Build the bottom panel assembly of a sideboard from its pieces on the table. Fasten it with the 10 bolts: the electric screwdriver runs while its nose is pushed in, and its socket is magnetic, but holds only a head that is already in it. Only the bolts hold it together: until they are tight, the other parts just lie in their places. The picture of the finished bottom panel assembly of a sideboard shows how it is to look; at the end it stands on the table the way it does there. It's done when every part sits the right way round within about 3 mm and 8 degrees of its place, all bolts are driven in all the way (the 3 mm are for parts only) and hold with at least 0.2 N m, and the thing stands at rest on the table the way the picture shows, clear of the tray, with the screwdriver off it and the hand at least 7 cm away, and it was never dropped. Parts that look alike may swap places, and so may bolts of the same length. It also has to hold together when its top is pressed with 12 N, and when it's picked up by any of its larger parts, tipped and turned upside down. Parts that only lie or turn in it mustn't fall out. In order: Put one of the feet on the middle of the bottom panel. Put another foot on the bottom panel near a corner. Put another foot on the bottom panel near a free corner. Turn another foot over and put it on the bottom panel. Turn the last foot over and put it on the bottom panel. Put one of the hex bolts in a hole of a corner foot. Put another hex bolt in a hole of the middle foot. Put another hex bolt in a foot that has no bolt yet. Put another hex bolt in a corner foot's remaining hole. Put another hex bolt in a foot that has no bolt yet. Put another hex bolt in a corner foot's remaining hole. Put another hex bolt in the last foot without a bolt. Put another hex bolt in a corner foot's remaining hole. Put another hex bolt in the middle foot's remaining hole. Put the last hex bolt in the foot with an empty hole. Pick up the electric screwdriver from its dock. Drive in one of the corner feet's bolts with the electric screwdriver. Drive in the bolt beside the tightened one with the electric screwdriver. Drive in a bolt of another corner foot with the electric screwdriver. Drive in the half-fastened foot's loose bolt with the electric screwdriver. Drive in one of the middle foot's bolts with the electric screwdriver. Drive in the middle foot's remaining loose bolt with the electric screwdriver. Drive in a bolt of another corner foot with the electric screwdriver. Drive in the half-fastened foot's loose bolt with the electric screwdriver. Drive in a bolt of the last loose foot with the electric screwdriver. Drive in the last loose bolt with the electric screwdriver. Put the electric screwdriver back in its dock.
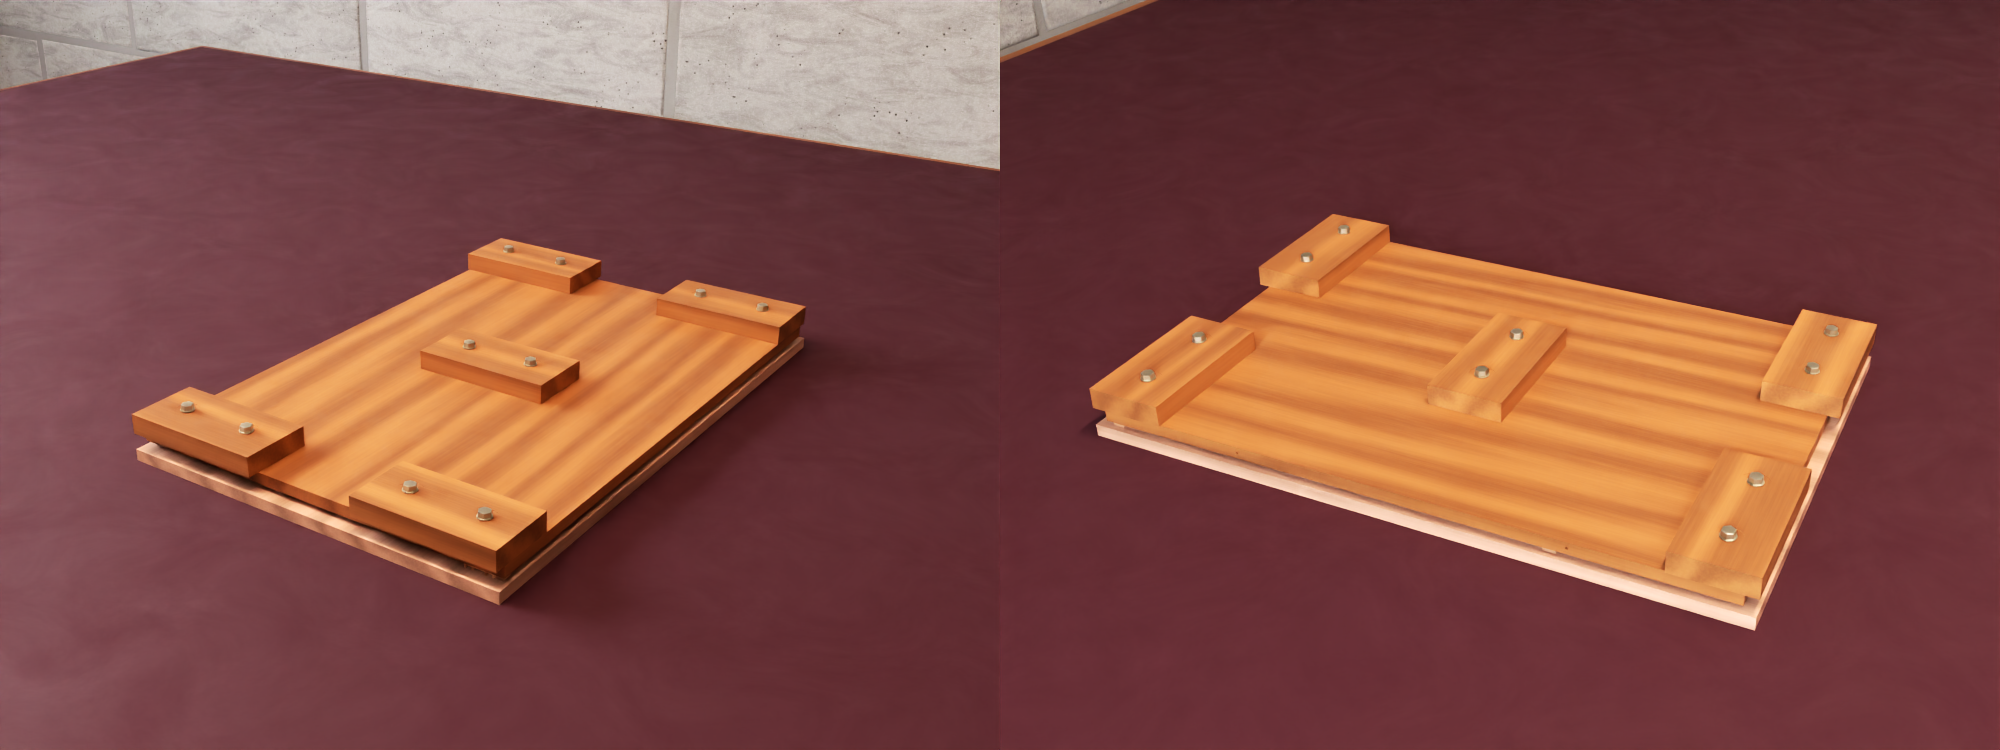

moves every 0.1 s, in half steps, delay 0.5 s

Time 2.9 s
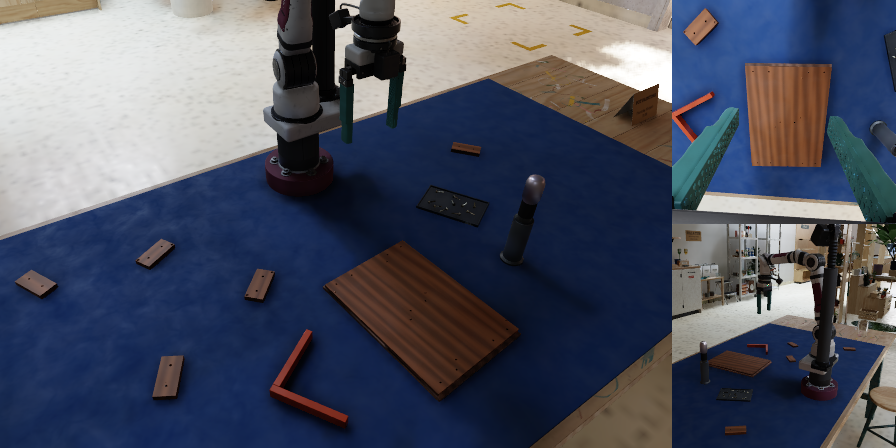C540 R512605432499600500584501554080

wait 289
R495500496
R489502492500502500500
R474508478498506499500
R454514464497508498500
R440522453495510496478
R430532446492512497500
R428538442492514497500
R428542442493514500500
R428546442493514500500
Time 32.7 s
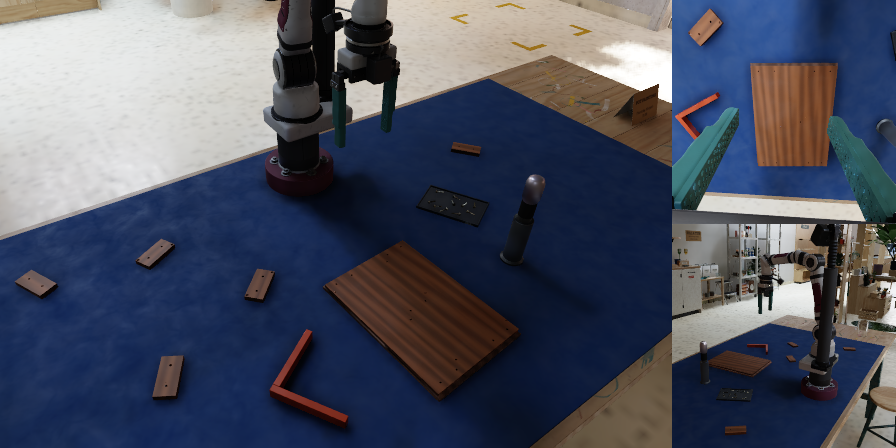C540 R508607429500600499586500552080

R427548444493514500500
R429548445493512500500
R430550446491512498500
R430552446491512498500
R432554448493514500500
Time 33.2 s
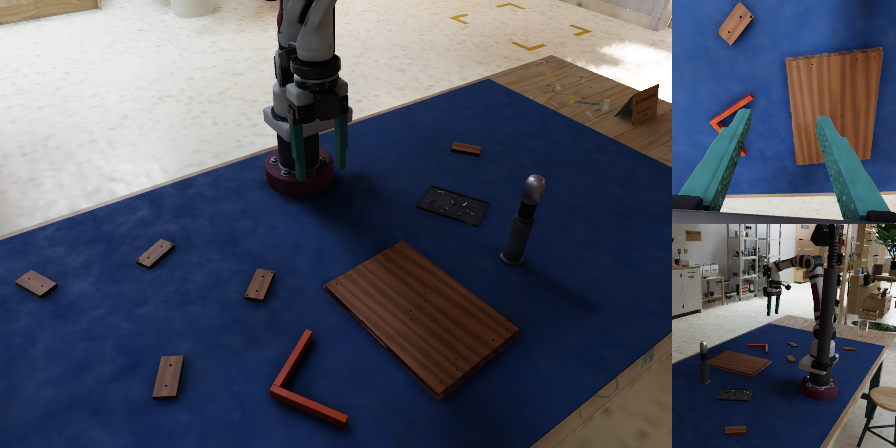C540 R493614416503600495590500543058

R432554448493514500500
R432556448492512501500
R433558449492512501500
R436560448493512500500
R436562448493512500500
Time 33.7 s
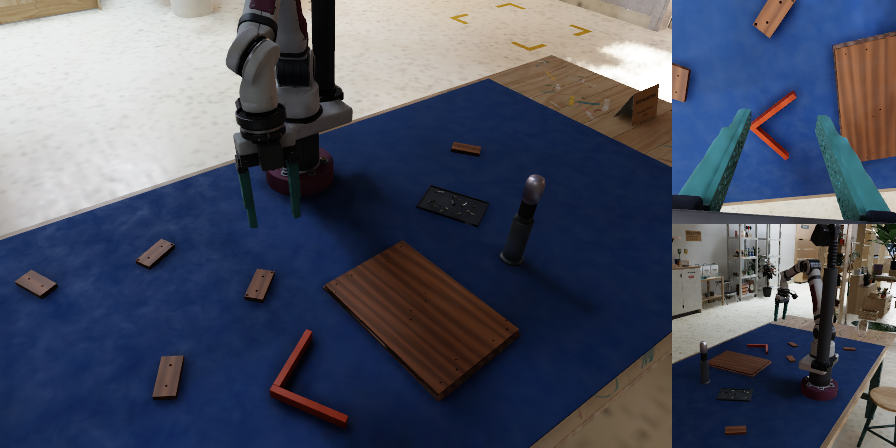C540 R473629401504599489595499532058

R438564449492512501500
R438564449492512501500
R437566451490512500500
R438568452491510498500
R441568452493510500500
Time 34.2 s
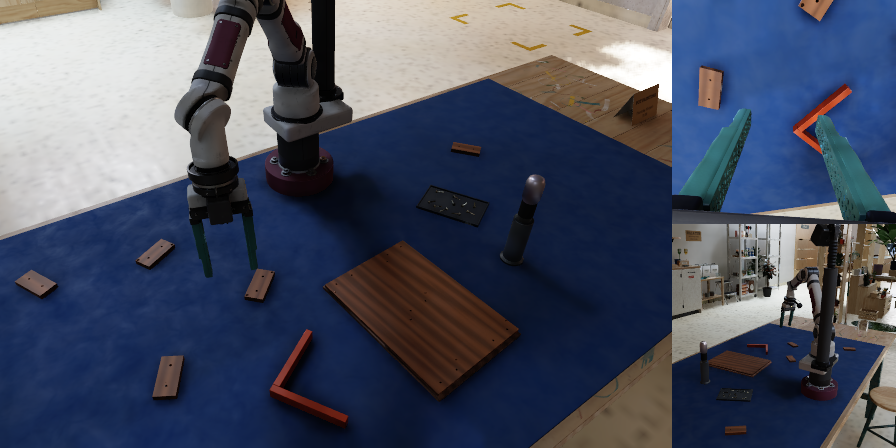C540 R456644388504599484598499521058

R444568454493510502500
R451566459493510502500
R462554467494508501500
R475536477494506501500
R487518488
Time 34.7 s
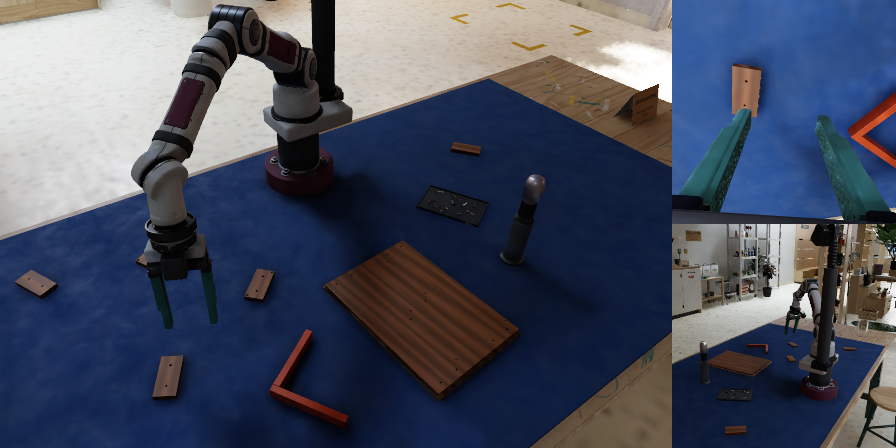C540 R440661376503598479599499512058

R495506494
hold
hold
R500500500
hold
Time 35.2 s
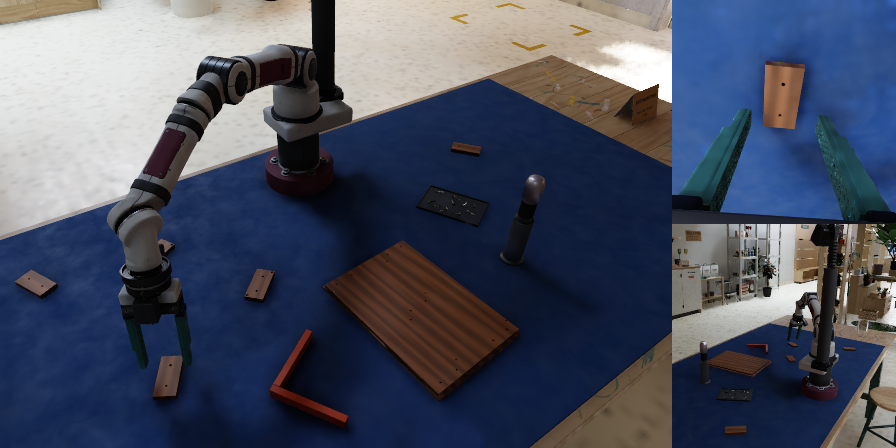C540 R430674368501597475600500505058

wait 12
R500502500
R500508500
R500518500
R498528499
R498532499
R498528499
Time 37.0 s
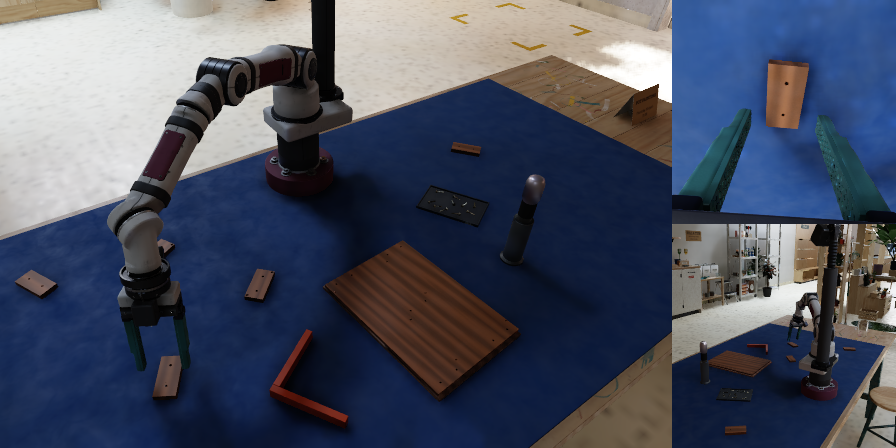C540 R429675367501597475600500505058

R500522500
R501514498
R501508498
R500504500
hold
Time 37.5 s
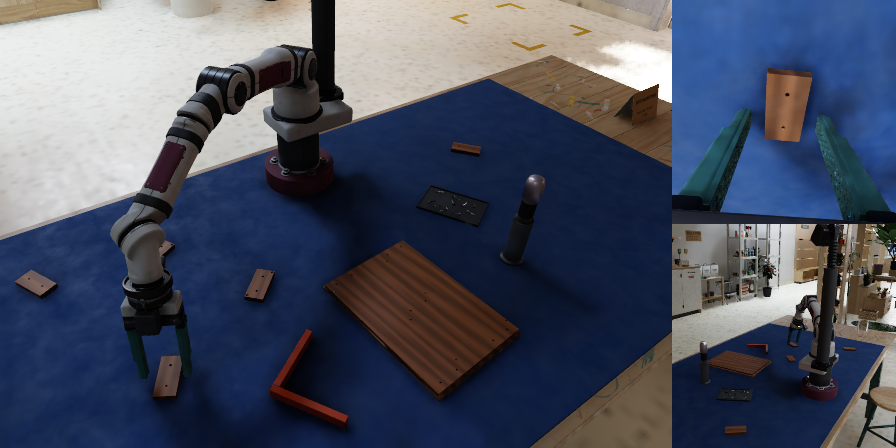C540 R429680367501597475600500505058

hold
hold
R500498500500500500460
R500500500500500500460
R500500500500500500460
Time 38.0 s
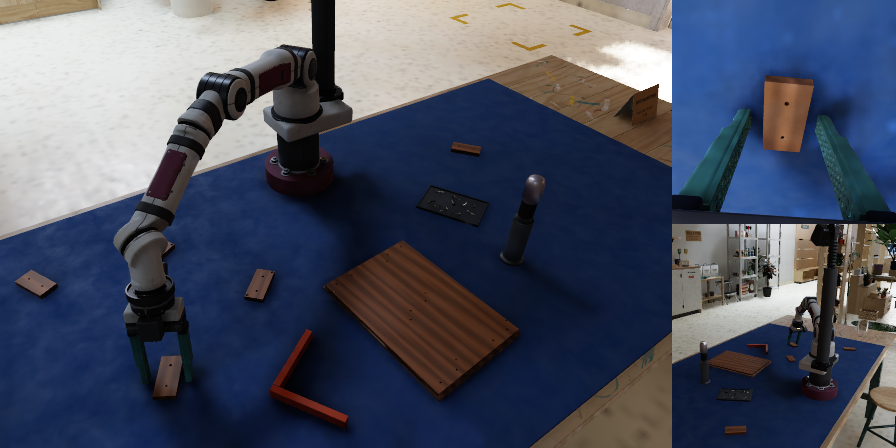C540 R429683367501597475600500505058

R500500500500500500462
hold
hold
hold
hold
hold
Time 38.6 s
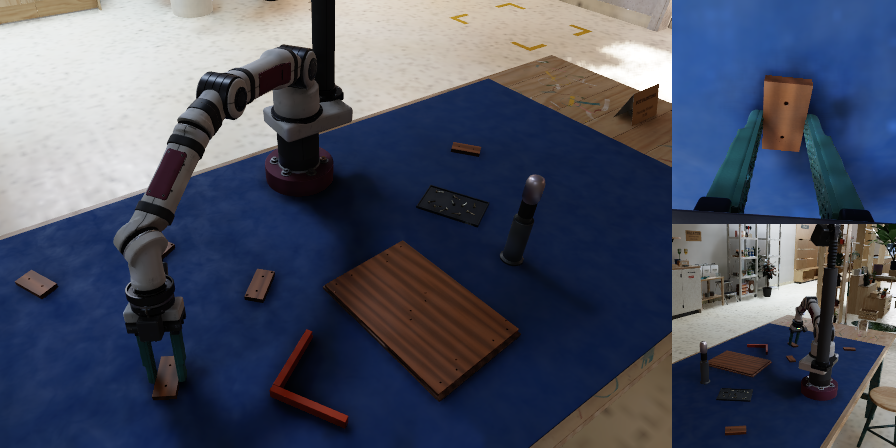C540 R429683367501597475600500505035

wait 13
R500498500
R500488500
R502480501
R508482503500502500500
R518484506500506500500
R539478511501510498500
R560472519501516498500
R575470526502520501500
R586472528502522501500
R590476529501524498500
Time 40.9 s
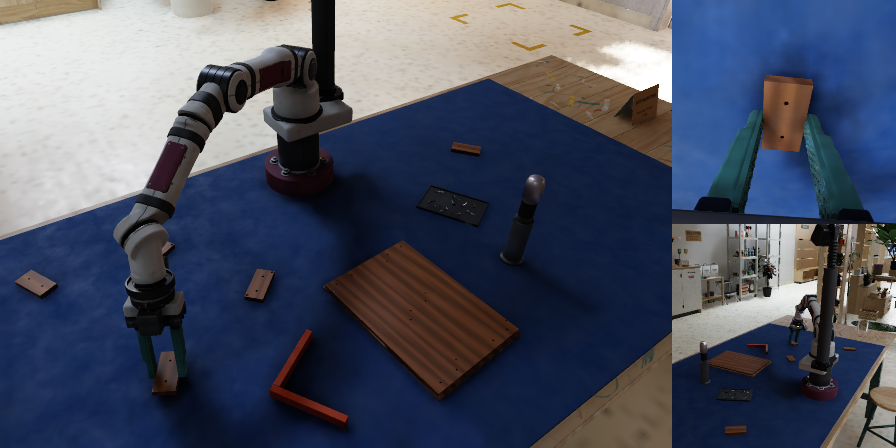C540 R430680367501597474600500504035

R592480530501524498500
R591484532503524500500
R591486532503524500500
R592488530501524498500
R592492530501524498500
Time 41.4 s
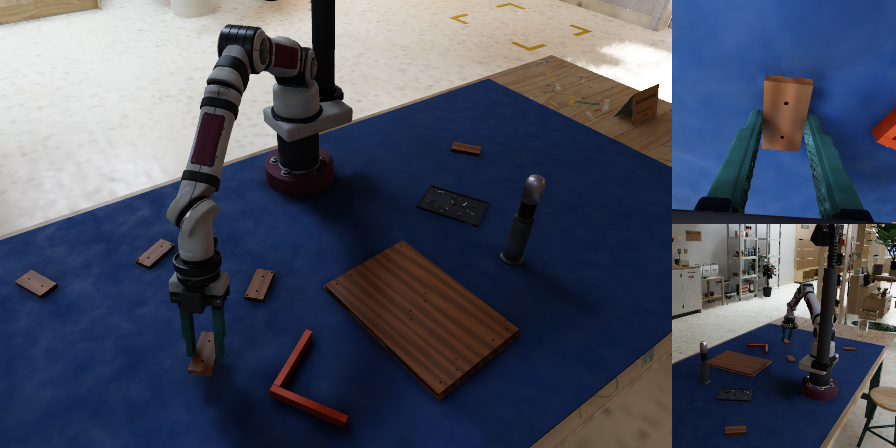C540 R448673373496596474599501487035

R592496530501526498500
R593498529501526498500
R594502531503524500500
R595502533503524500500
R594504531501524498500
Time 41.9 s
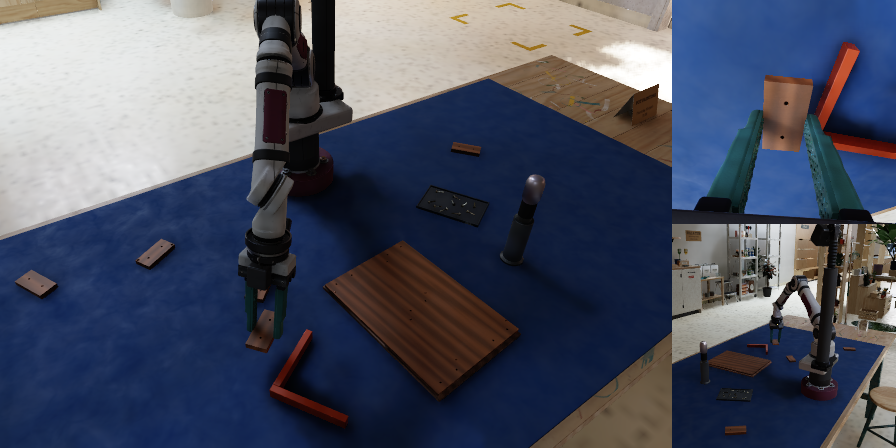C540 R471669381490596475594501466035

R592506530501526498500
R593510529501526498500
R593512529500524500500
R594516531498524499500
R589520531500524497500
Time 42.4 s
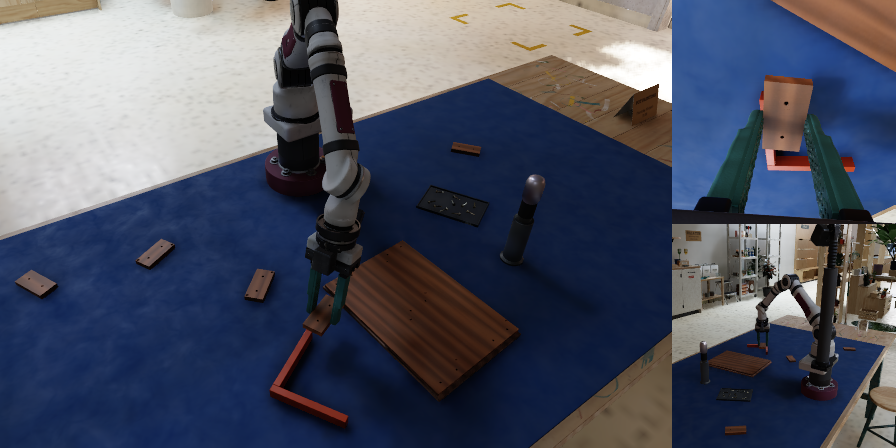C540 R495669389485597479584501446035

R583522526501522498500
R571524522501518498500
R551520515500512500500
R528514508500506497500
R512508504
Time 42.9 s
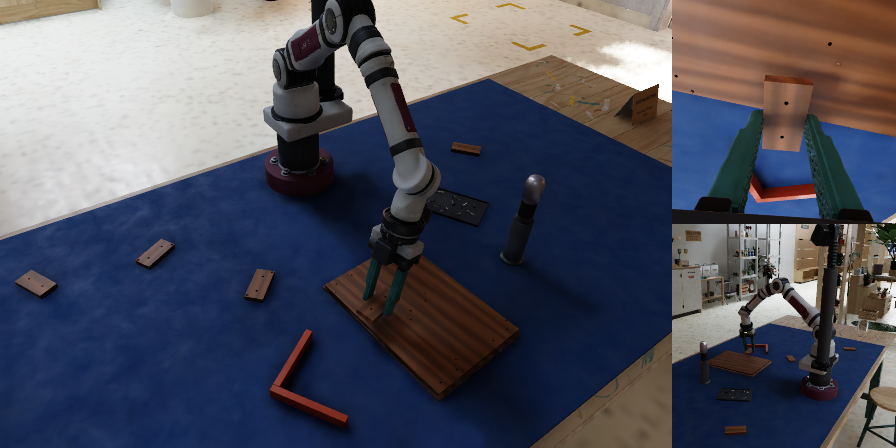C540 R519672396480596482570501428035

hold
R500500500500500500500
hold
hold
hold
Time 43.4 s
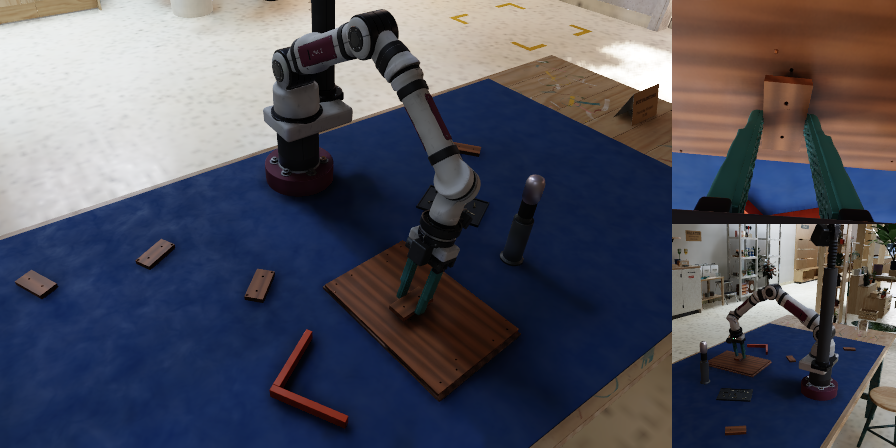C540 R533677400479597485561500420035

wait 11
R502500501
R508502503
R514504508
R519506511
R516508509
R508506506
hold
hold
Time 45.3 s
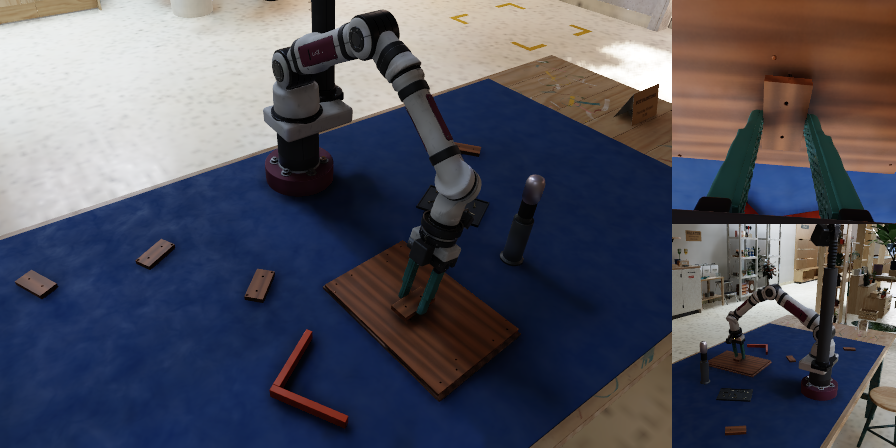C540 R534677401479597485560500420035

R501500498
hold
R500500500
hold
R500502500
R499504502498500499500
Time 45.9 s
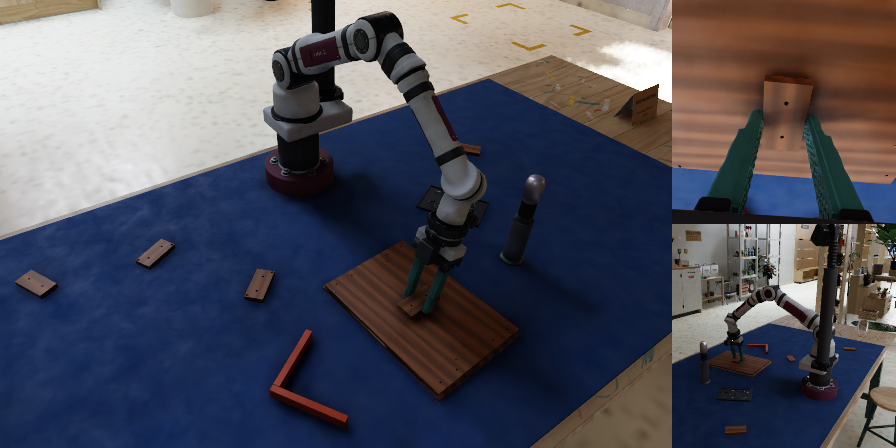C540 R536678403480597485561500420035

R499504502
R499504502
R500504500
R500504500
R500504500
R500504500500500500516
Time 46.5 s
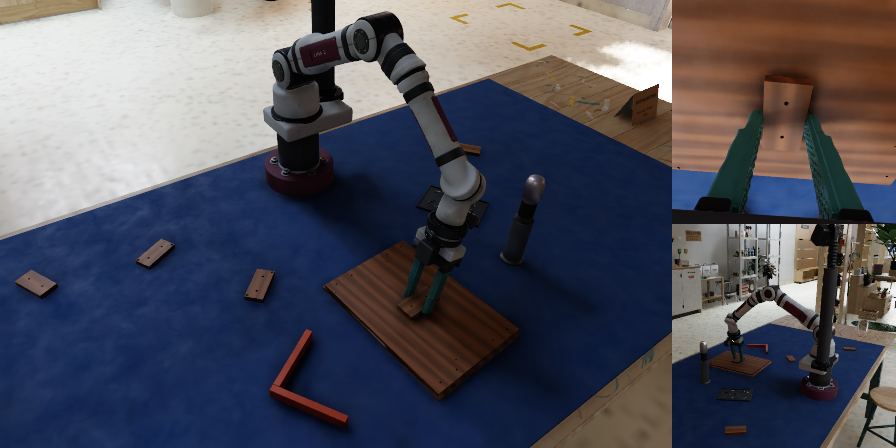C540 R536679403480597484561500420035

hold
hold
hold
hold
hold
hold
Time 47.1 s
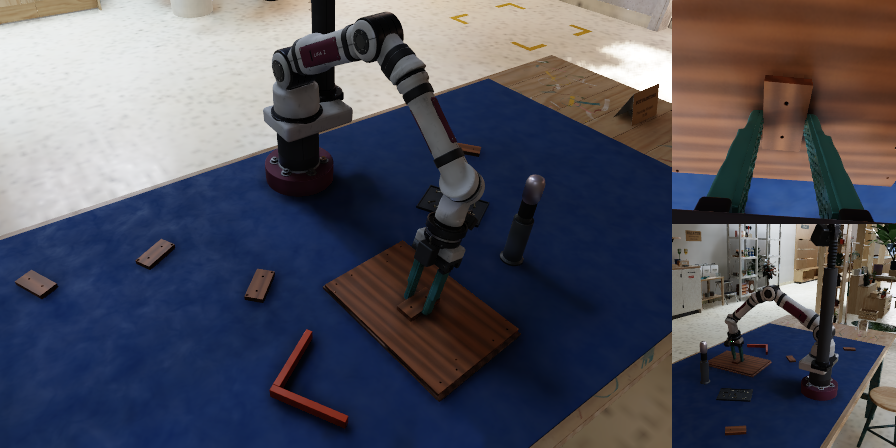C540 R536680403480597484560499420039

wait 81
R500498500
R500490500
R500480500
R500480503
R505484511501500498500
R512482534504496495500
R520474557508494493528
R529472576509492492500
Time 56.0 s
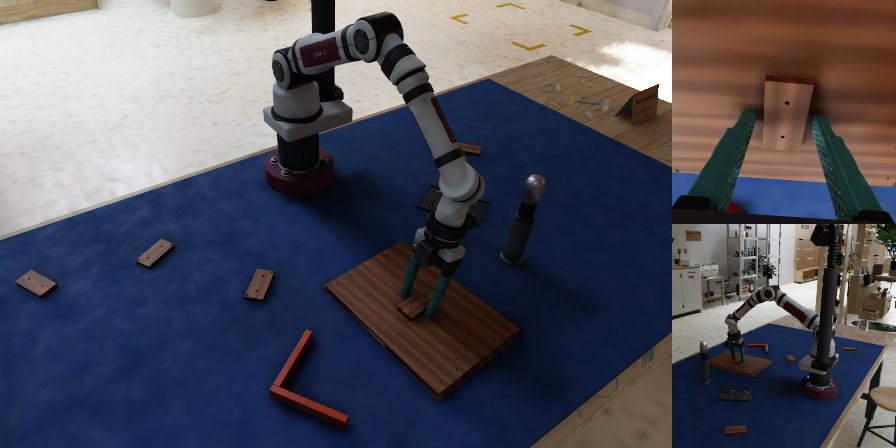C540 R536679403480597484561499420051

R533474586510490490500
R535478595511488488500
R536482600513488489500
R538484600514488491500
R538486600514488491500
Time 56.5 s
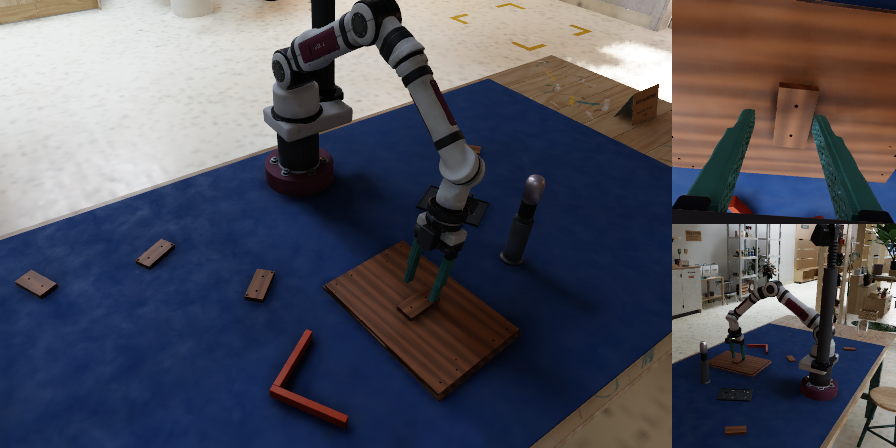C540 R539674409484598486562499422051

R538488600514490488500
R538490600514490488500
R536494600515488489500
R536496600517488490500
R537496602515488489500
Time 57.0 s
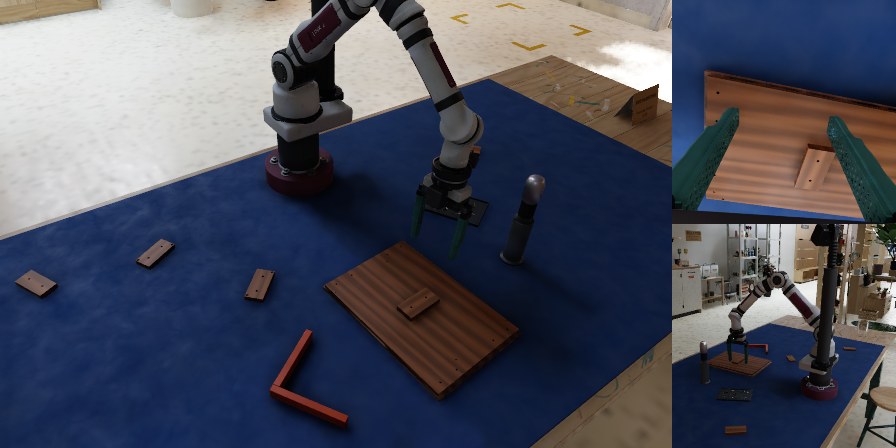C540 R548668433494600492570499428079

R537494602515488489500
R537496602514488491500
R538498600516488492500
R539500603517488490500
R539502603517488490500
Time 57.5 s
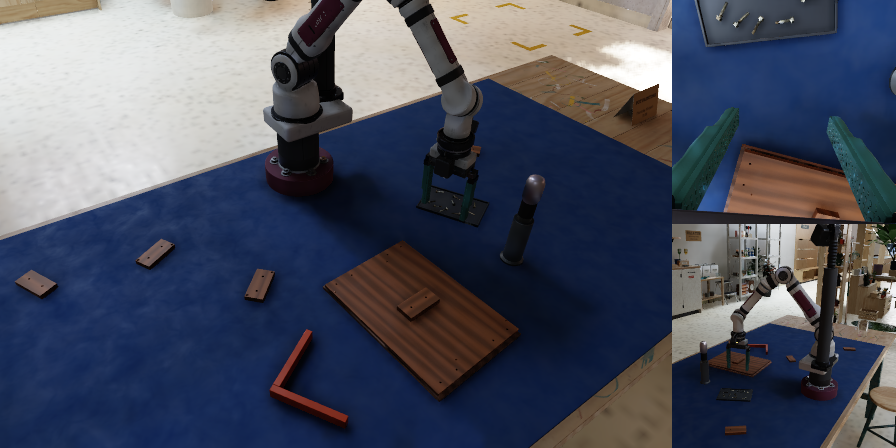C540 R557666458503600503577500436079

R540504601517488490500
R538506600517488490500
R537508602517488490500
R537510602516488492500
R537512602516488492500
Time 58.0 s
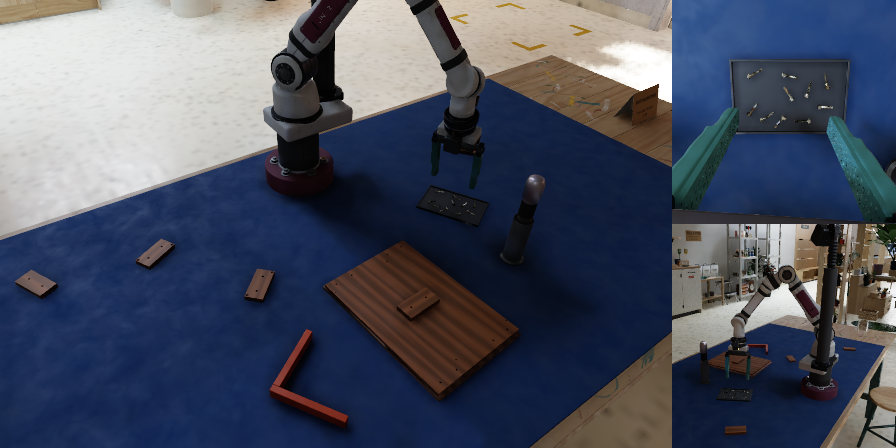C540 R567665484510598515583500444079

R538512600516488492500
R538516600518488493500
R538518600518488493500
R535520595518490493500
R530522584515492493500
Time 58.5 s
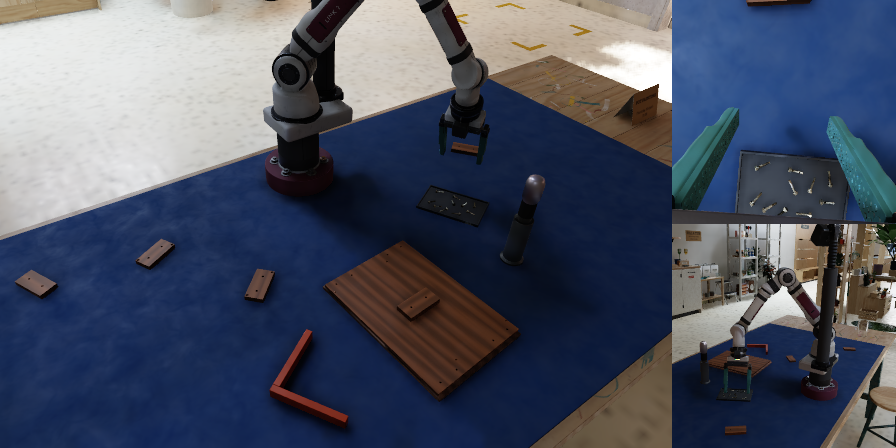C540 R576667510514595528588501453079

R524518562512494494500
R514512538508496496500
R507506518
R504502505
R502500501501500498500
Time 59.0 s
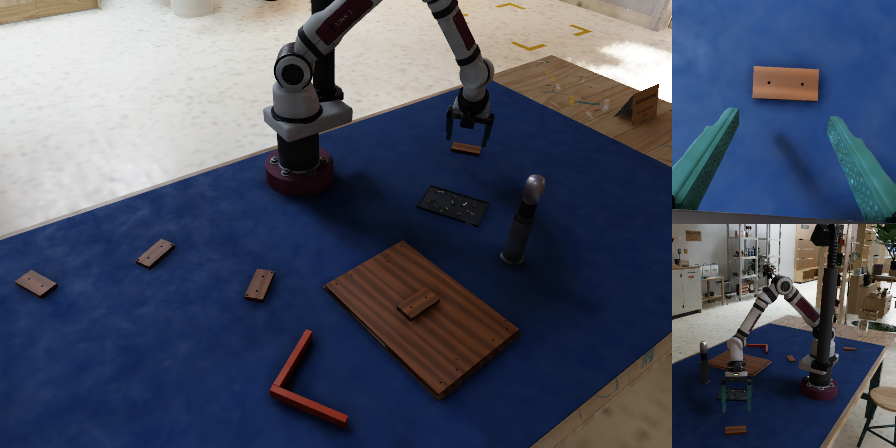C540 R586671535515590541593501463079

hold
hold
hold
hold
hold
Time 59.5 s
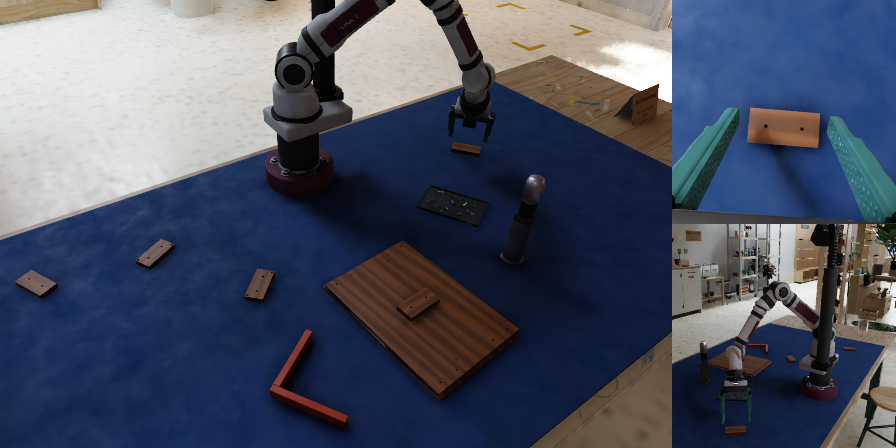C540 R589674544516587547594501466079

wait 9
R500502500
R500506500
R502512501
R502522501
R502528501
R500526500
R500520500
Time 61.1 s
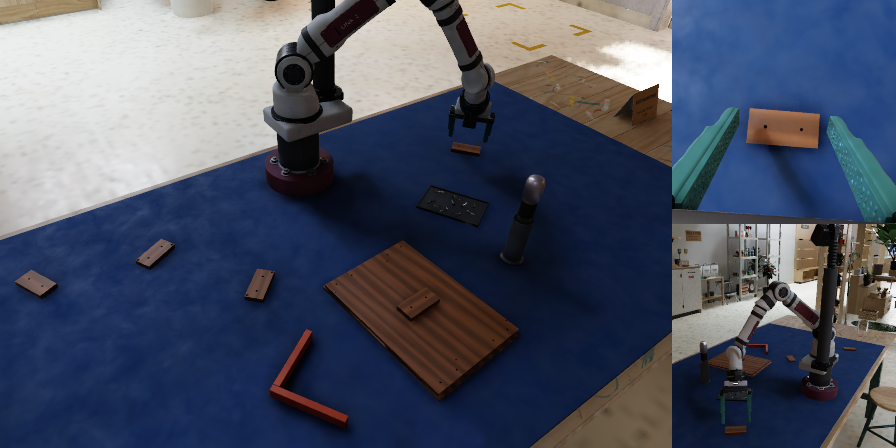C540 R589675544516587547594501466079

R501518498
R503512500
R502508501
R500504500
hold
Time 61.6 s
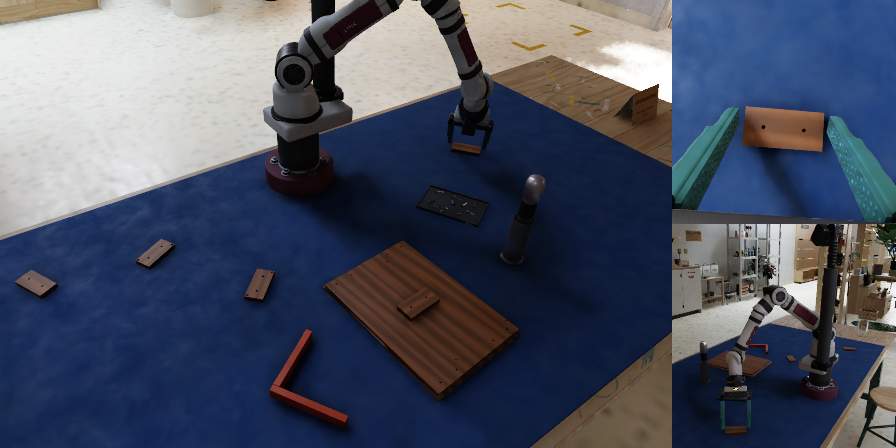C540 R589680544516587547594501466079

hold
R500500500500500500460
R500500500500500500460
R500500500500500500460
R500500500500500500460
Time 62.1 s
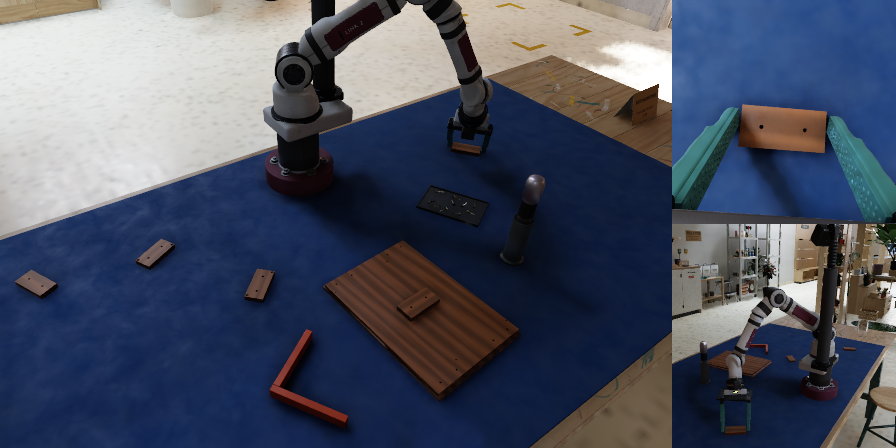C540 R590683544516587547594501466079

R500500500500500500490
R500500500500500500490
R500500500500500500490
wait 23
R500494500
R500484500
R500480497500502500500
R495484489500504500500
R491484471500510500500
R486480445500520500500
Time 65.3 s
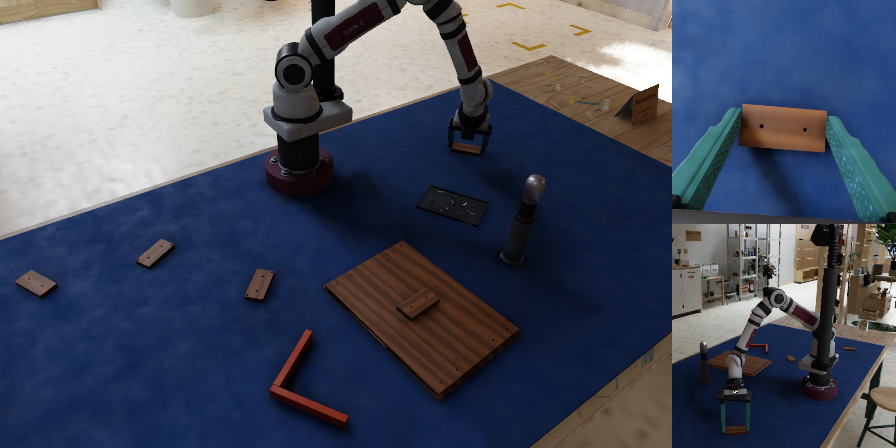C540 R590683544516587547594501466075

R481478424499528502500
R476478411499532502500
R472480403499534502500
R473484398499536502500
R473488398499536502500
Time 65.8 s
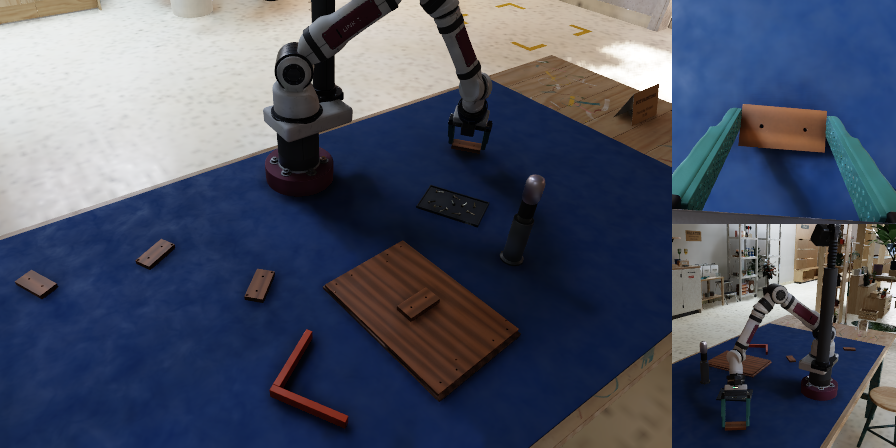C540 R589679543518587547593501464075

R471488397499536502500
R472488396499536502500
R472490396499538502500
R472492396499538502500
R472492396496538502500
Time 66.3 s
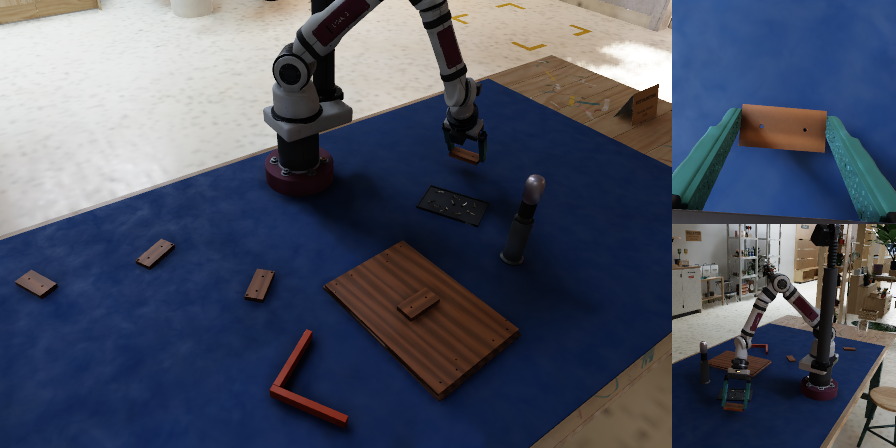C540 R583673519531586540579501438075

R472494396496538502500
R472494396499538502500
R472496393499538502500
R473496391499538502500
R473496391497538500500
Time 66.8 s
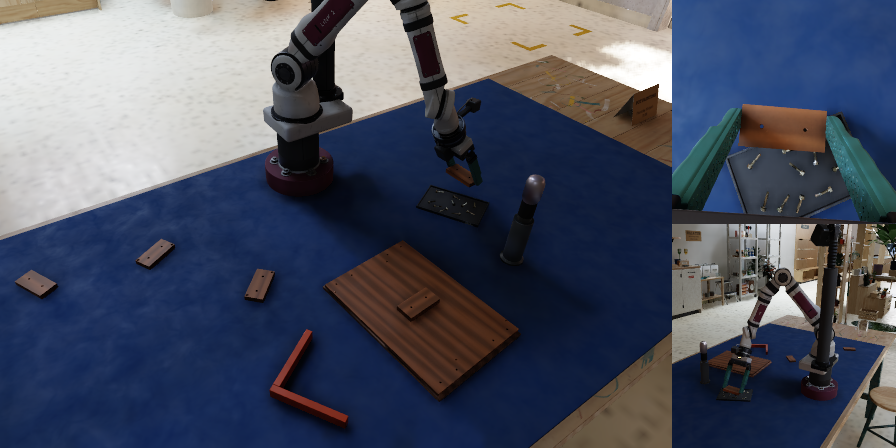C540 R575670492542586529554502416075

R472498393497538500500
R471500394497540500500
R471502394499540502500
R472502393499538502500
R475504392499538502500
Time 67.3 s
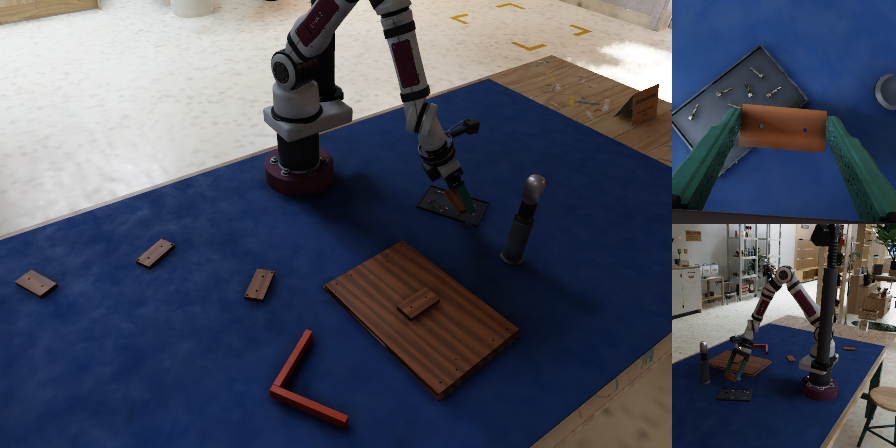C540 R569668468548587515527502404075

R475504392497540500500
R473504391497540500500
R472506390497538500500
R472508390499538502500
R472508393497540500500
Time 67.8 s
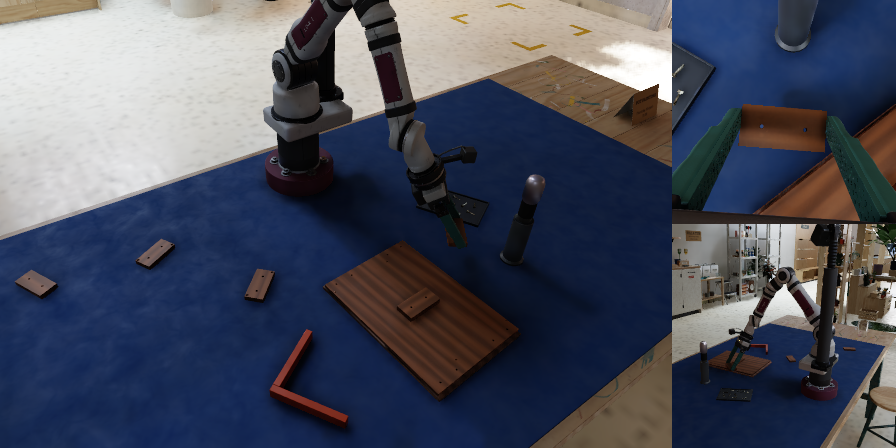C540 R560668438550587497491502400075

R472508393497540500500
R472512393497538500500
R472514393497538500500
R471516397497538500500
R474518404497536500500
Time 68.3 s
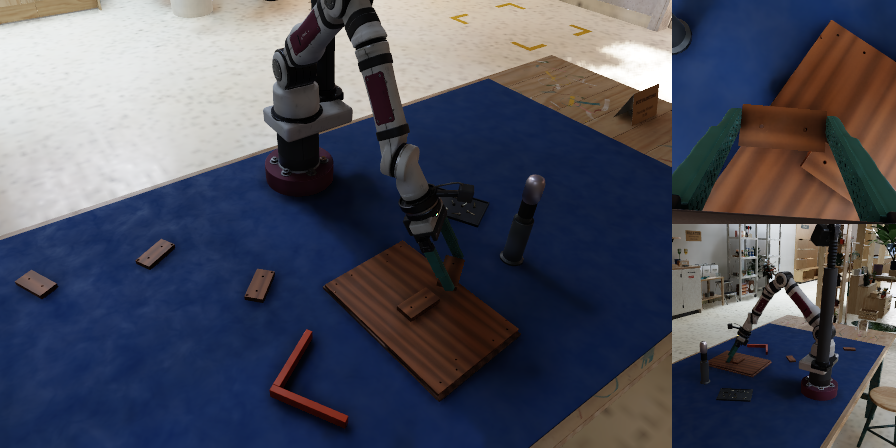C540 R554670414547587483461502408075

R479518420497530500500
R487514446497520500500
R494508468497512500500
R498504486
hold
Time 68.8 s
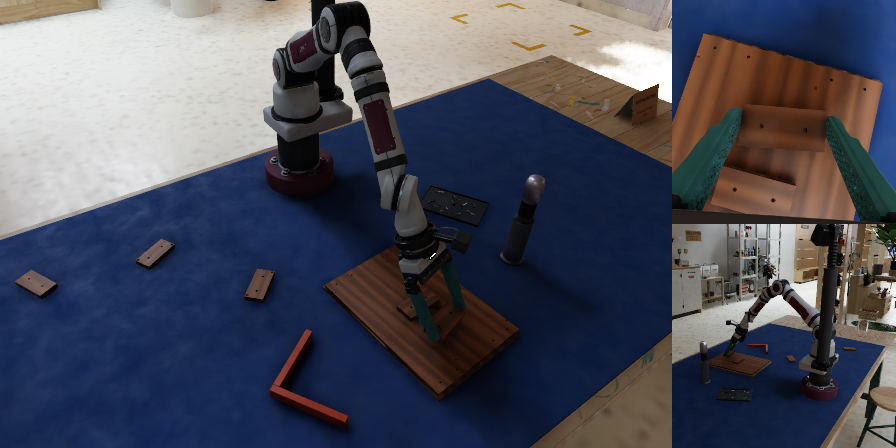C540 R546673387538587469433502426075

hold
hold
hold
hold
hold
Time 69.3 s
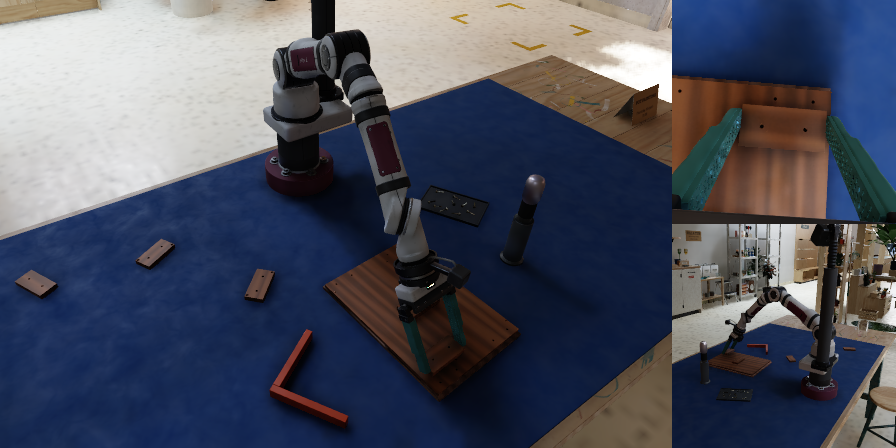C540 R542676372531587461420502440075

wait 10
R501500496
R503500490
R506502482
R511504475
R511504471499500502500
R510504473
R506504482
R503504492
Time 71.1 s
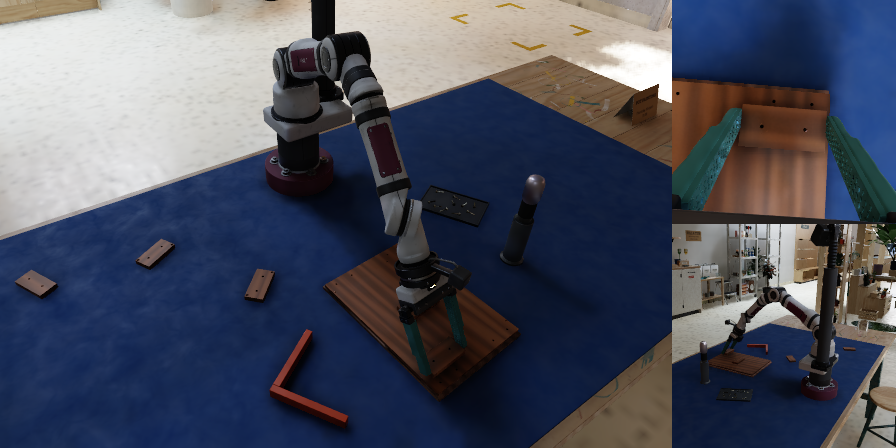C540 R543677371531587461420501440075

hold
hold
hold
hold
hold
